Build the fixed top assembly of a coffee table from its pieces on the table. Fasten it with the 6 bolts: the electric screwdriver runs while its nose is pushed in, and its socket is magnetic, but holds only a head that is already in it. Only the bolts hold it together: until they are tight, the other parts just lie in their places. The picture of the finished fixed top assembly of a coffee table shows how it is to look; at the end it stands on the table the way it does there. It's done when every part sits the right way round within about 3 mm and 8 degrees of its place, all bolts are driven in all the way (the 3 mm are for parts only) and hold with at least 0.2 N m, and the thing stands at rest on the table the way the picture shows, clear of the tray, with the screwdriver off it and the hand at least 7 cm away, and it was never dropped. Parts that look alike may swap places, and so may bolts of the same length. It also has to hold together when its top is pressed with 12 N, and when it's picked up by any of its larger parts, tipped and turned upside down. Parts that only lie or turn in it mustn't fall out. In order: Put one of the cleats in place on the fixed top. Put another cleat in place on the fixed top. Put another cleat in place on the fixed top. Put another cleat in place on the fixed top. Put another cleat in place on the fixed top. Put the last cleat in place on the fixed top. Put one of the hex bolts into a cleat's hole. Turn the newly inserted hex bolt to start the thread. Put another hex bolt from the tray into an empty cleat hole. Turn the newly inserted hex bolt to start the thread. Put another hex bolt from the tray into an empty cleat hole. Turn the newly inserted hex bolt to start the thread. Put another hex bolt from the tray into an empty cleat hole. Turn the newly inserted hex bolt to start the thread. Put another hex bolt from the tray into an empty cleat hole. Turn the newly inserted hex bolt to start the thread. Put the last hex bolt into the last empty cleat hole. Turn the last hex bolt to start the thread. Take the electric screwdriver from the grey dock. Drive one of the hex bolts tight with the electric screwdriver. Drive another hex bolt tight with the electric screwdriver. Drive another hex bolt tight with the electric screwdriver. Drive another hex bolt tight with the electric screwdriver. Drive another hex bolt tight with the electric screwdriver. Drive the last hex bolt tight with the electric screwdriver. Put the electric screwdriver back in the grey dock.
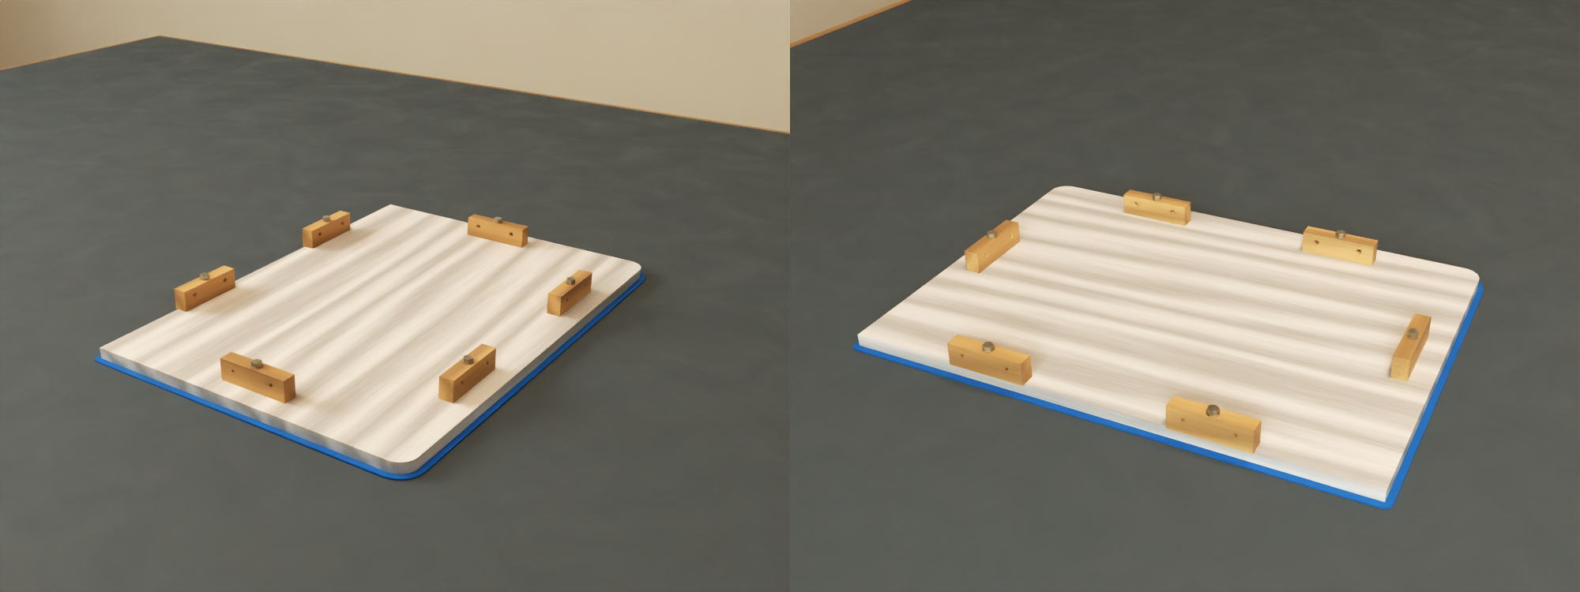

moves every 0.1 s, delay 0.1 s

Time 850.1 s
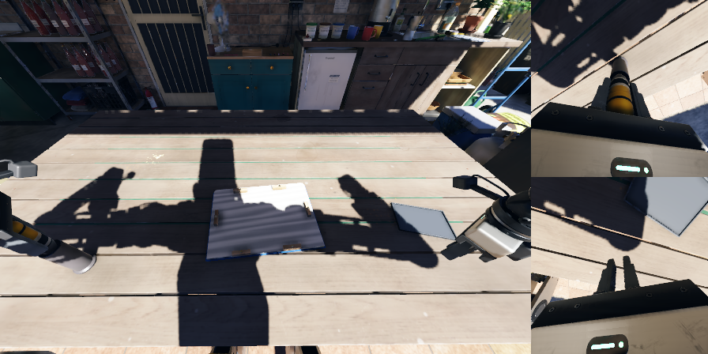C547 R600599285500600500587500549014e629531220 L386589284500600500572500431032e373517215 E501547

hold
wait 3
L499500499499500501532
L499501499
L500501500500500500500
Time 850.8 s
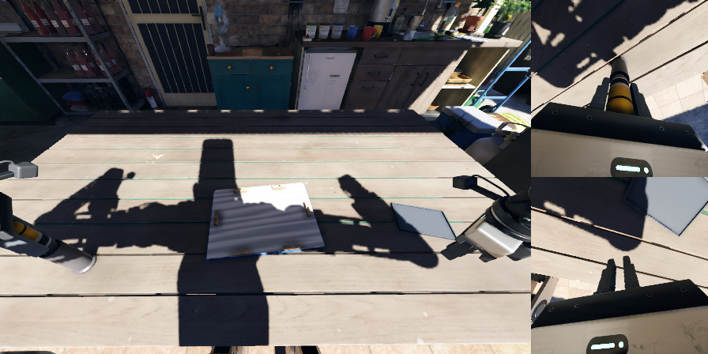C547 R600599285500600500587500549014e629531220 L385589284499600500572500431064e373517216 E501547

hold
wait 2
L500500500
L500495501
L500487501
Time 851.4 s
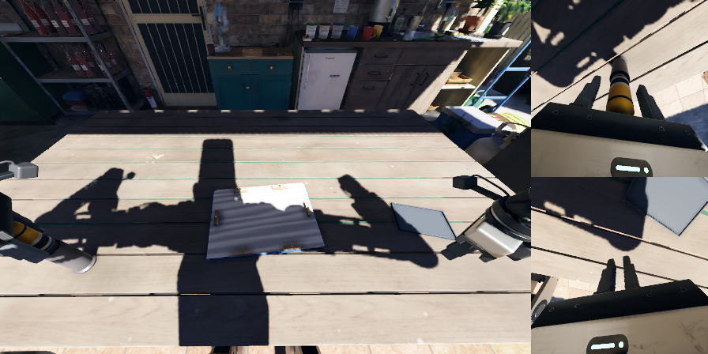C547 R600599285500600500587500549014e629531220 L385588284500600500572500431064e373517215 E501547

L500477501
L500469500e500502496
L500463500
L501461500
